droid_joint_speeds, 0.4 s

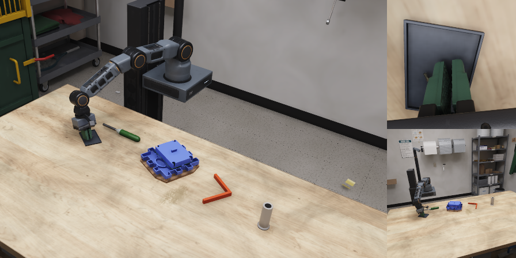R joints 103 78 38 14 65 -96, -38 -626 779, 22 -5 -97, -22 -98 0, 7. Torso joints 480. Base. Camera 1179 -1848 1964, -39 74 -55, 85 51 8

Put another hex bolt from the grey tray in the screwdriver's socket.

[0.00, 0.00, -0.01, 0.00, 0.00, 0.00, 1.00, 0.000, 0.000, 0.000, 0.000]
